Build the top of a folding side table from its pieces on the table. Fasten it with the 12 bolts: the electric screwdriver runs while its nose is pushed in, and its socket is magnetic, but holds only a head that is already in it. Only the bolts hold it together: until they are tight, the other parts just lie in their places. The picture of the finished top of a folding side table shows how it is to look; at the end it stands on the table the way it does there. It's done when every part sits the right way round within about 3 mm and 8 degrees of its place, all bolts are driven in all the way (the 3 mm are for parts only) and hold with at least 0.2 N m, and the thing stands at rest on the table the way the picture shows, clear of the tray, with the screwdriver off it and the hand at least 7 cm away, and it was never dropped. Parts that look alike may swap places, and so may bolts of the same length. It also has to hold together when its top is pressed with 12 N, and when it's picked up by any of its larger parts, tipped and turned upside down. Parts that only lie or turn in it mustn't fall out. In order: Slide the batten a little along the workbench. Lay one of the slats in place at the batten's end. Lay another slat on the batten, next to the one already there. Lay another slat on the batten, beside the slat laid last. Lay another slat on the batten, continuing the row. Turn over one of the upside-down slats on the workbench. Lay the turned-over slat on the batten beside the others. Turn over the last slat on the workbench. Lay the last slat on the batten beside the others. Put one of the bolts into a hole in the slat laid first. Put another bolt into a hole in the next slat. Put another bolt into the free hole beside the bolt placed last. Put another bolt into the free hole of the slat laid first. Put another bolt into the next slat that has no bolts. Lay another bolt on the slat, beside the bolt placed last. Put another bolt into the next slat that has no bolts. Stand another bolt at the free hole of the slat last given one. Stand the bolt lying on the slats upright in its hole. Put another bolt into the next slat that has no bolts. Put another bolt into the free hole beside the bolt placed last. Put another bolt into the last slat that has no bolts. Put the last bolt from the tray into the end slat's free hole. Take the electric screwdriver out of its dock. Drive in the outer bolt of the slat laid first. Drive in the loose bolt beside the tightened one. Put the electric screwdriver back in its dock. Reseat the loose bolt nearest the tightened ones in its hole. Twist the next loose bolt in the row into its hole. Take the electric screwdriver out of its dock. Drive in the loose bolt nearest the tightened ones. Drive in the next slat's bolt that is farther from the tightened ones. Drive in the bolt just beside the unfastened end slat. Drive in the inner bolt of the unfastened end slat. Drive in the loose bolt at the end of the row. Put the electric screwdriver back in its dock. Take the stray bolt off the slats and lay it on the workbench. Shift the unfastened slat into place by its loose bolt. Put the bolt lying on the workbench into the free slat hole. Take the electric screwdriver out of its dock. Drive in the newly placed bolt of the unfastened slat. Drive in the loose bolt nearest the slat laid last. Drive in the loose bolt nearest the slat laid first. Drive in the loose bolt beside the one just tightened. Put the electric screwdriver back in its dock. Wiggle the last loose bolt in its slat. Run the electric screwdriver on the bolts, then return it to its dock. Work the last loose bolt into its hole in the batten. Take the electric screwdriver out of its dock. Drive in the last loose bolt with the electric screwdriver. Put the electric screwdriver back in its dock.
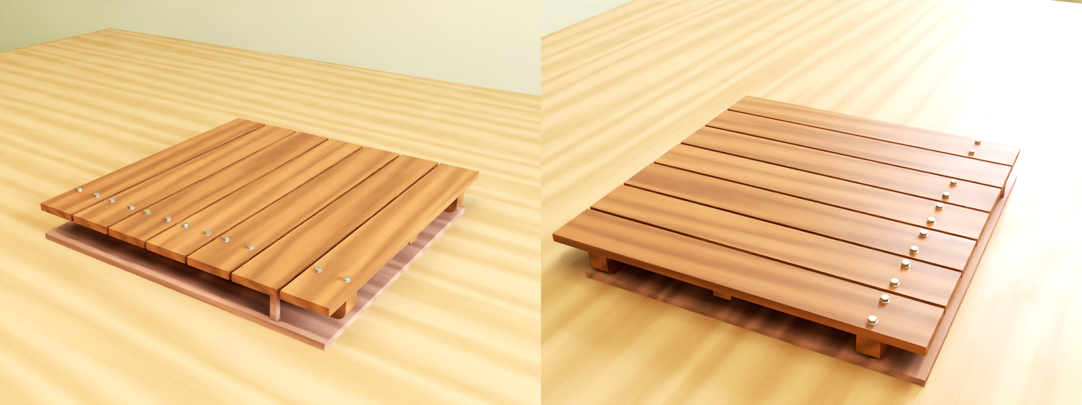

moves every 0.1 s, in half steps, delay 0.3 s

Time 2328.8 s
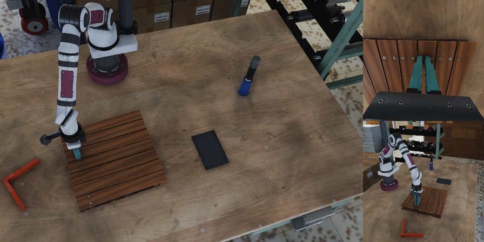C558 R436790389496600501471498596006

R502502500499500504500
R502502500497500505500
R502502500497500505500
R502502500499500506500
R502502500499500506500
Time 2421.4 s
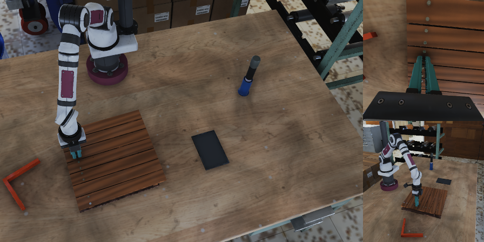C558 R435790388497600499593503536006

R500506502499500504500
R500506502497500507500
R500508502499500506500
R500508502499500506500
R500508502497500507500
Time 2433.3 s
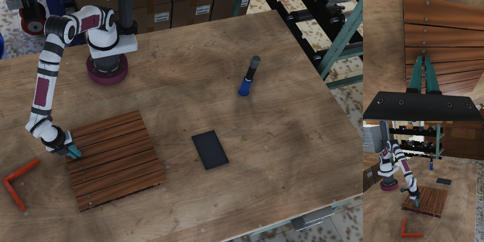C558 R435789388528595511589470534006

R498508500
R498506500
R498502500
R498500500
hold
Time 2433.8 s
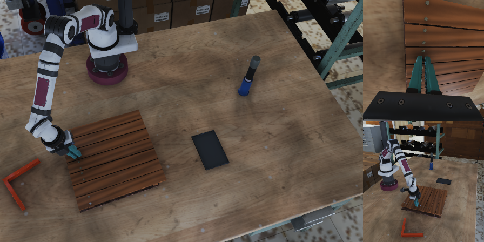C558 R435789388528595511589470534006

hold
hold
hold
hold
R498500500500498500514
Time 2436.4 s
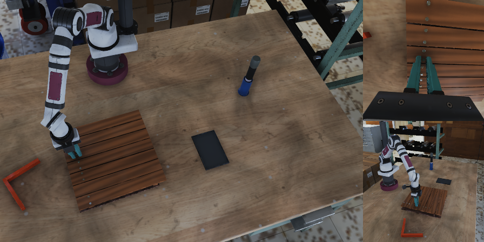C558 R435789388509600503593491536011

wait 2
R500498500500500500504
R500494500
R500490502500498502503
R500484502500494502500
R500482500500484500500
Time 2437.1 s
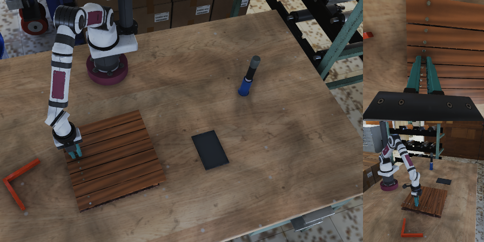C558 R435789388507600503593492536015

R500488498500468500500
R500496500498452500500
R500500500498442500500
R500500500498440500500
R500500500498438500500
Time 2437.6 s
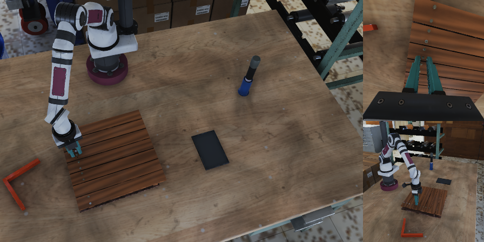C558 R435785388506600503582493557014

R500500500498438502500
R500500498496438503500
R500500500496438501500
R500498500498438500500
R500498498498440502500
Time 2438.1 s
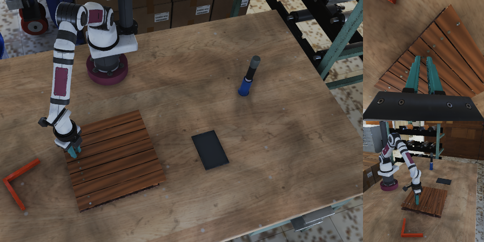C558 R435785388503600504537496593014

R500500498498440502500
R500500500498446500500
R500500500498460500500
R500500500500474500500
R500500500500488500500
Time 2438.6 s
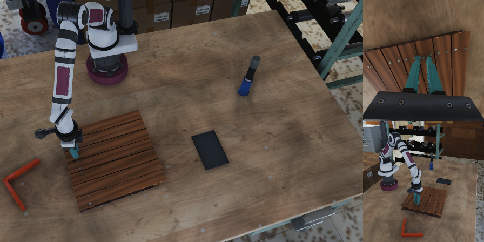C558 R435785388500600503482498598014

hold
hold
hold
hold
hold
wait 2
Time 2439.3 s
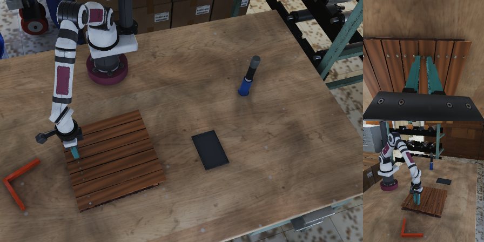C558 R435785388500600502471498596014

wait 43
R500500500500504500500
R500500500500514500500
R500500500500528500500
R500500500500542500500
R500500500500554500500
R500500500500558500500
R500500500500558500500
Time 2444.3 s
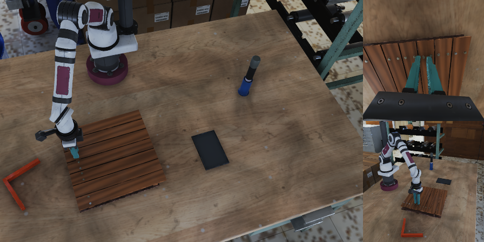C558 R435785388500600502490498599014

R500500500500558500500
R500500500500558500500
R500500500500558500500
R500500500500558500500
R500500500500558500500
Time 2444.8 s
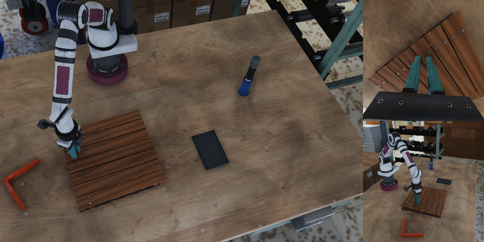C558 R435785388501600502544498590014

R500500500500558500500
R500500500500558500500
R500500500500550500500
R500500500500538500500
R500500500500524500500
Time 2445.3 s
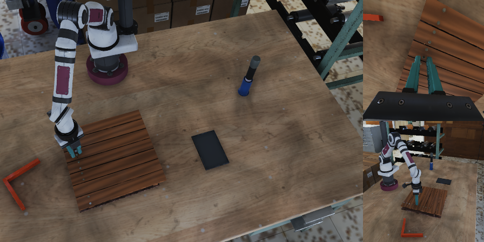C558 R435785387502600501585498553014

hold
hold
hold
hold
hold
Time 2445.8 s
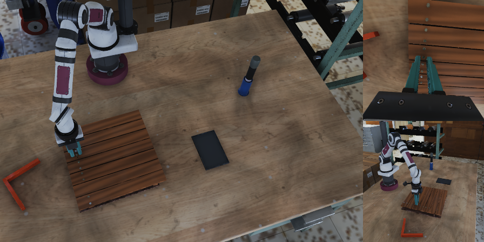C558 R435785387502600501593498536014

hold
R500502500
R500506502500500500503
R500510502
R500512500
R500514500500500500496
R500512500
R500510500
R500508500
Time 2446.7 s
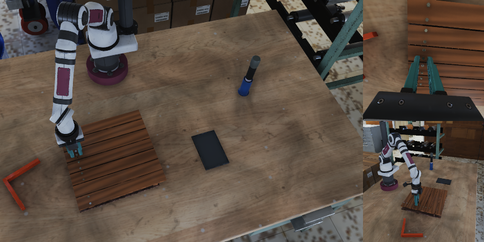C558 R435788388502600501593498536017

hold
R500502500
hold
hold
hold
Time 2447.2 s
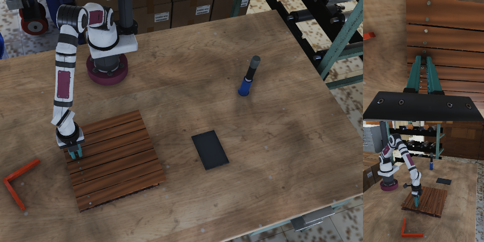C558 R435790388502600501593498536012

hold
hold
R500500500500500500488
hold
hold
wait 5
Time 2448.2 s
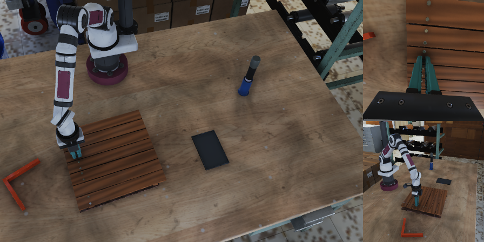C558 R435790388502600501593498536006

hold
hold
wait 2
R500500500498500502500
R500502500499500504500
R500502500499500504500
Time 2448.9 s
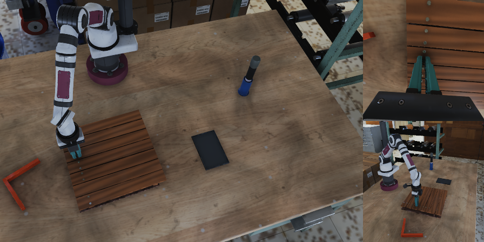C558 R435790388502600501593498536006

R500502500499500506500
R500502500497500507500
R500504500497500505500
R500504500499500504500
R500504502499500504500
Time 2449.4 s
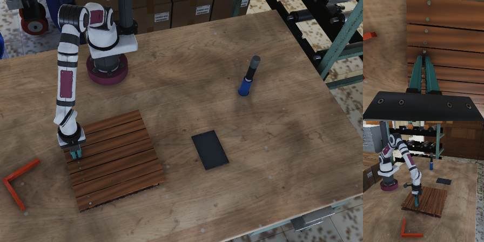C558 R435790388497600499593503536006

R500504502499500506500
R500506502497500507500
R500506502497500507500
R500506502499500506500
R500508500499498506500
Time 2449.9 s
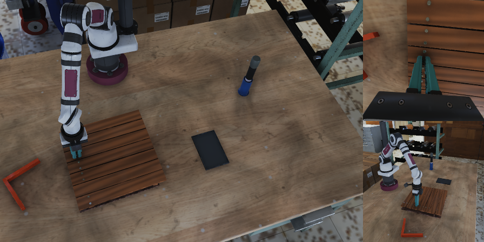C558 R434790388493600497593508536006

R500508500499498506500
R500508500497500507500
R500510502497500505500
R500510502499500506500
R500510502499500506500
